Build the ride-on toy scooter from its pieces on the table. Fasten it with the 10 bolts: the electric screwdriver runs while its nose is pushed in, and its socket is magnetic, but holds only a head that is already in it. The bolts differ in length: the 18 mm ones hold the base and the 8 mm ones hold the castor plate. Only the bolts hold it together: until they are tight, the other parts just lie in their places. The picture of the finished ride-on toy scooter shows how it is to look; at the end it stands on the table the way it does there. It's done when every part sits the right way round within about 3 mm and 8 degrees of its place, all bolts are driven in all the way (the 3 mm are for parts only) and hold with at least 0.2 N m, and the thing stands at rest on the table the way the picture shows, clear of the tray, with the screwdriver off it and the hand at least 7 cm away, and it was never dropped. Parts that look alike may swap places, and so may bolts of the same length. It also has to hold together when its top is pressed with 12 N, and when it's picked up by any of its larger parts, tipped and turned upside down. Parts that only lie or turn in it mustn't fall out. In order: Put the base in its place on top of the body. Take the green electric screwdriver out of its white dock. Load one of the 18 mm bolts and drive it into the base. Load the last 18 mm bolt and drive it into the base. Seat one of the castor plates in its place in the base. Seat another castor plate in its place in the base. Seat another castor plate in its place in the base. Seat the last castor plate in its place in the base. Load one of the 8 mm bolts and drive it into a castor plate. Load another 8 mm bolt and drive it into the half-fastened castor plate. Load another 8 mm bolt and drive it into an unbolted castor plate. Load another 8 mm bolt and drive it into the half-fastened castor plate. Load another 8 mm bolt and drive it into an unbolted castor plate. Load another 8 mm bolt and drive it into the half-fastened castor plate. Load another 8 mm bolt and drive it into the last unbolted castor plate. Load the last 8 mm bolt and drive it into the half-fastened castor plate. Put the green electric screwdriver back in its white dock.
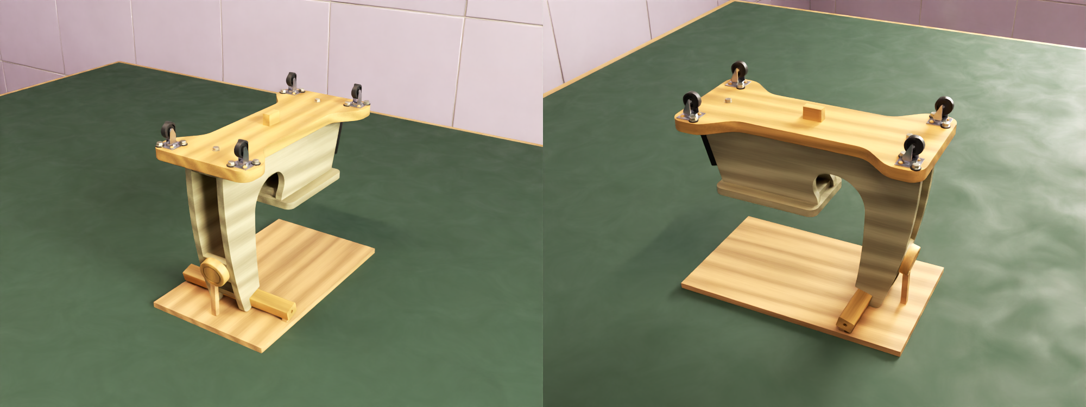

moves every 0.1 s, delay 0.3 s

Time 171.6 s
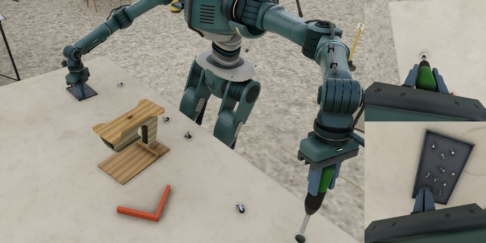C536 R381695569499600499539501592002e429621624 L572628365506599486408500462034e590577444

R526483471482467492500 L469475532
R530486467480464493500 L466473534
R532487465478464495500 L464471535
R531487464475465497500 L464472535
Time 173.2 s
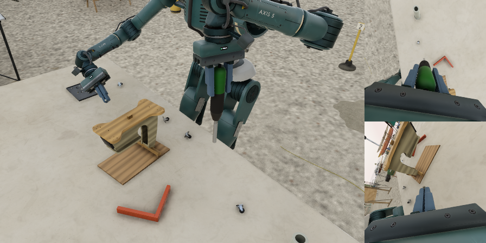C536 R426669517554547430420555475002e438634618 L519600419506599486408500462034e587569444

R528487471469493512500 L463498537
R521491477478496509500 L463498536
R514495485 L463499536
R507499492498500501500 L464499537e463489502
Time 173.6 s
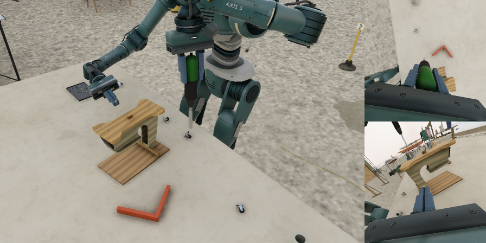C536 R440662502561518422421510440002e449644606 L501600437506599486408500462034e572564442

L465500538
L465501537
L462502536
L461504536e456492512
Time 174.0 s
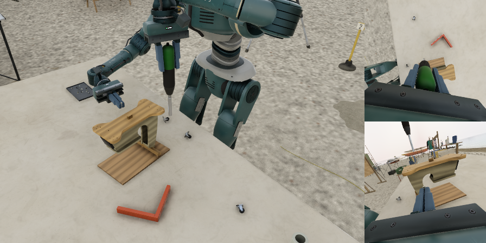C536 R444661497561513422421501439002e451645603 L488600451506599486408500462034e560561443

Re502502499 L461506536
L462508536
L463510537
L463510537
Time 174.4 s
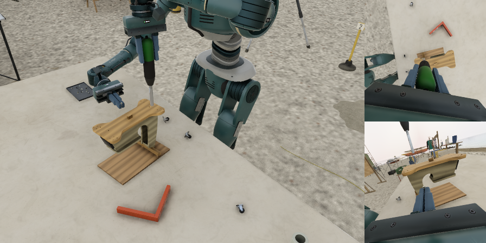C536 R444661497561513422421501439002e451645603 L472602467506599486408500462034e542558447

L463511537e460500525
L465510535
L468507532
L476505524
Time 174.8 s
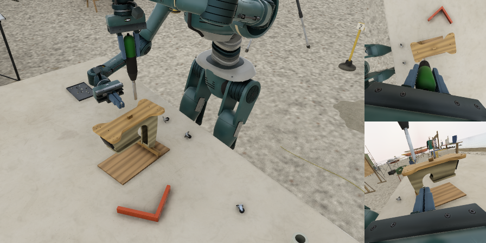C536 R444661497561513422421502439002e451646603 L456607483506599486408500462034e524558455

L486505514
L494504505
hold
hold
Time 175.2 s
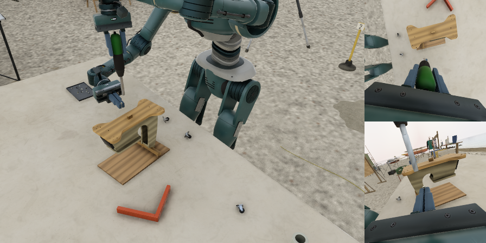C536 R444661497561513422421502439002e451646603 L444610496506599486408500462034e510559467

hold
hold
hold
hold
hold
hold
hold
L500499501
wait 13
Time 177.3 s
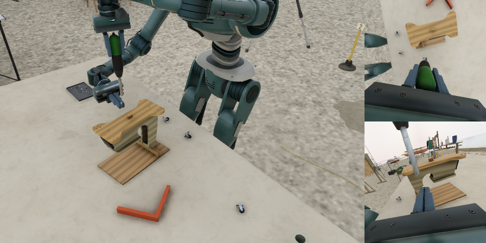C536 R444661497561513422421502439002e451646603 L444611496506599486408500462034e508560468

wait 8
R501497500
R503493501
R504490501
R503488501
R502489500
R501491500
R500495500
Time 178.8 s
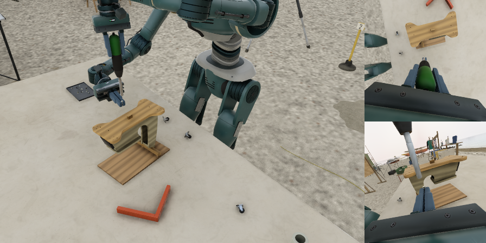C536 R445659497561513422421502439002e451646604 L444611496506599486408500462034e508560468

R500497501
hold
hold
R500500500
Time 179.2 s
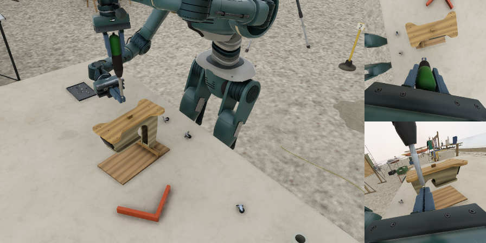C536 R445655498561513422421501438002e450645605 L444611496506599486408500462034e508560468

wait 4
R500499500
R500497500
R500496501
R500497501
R500497501
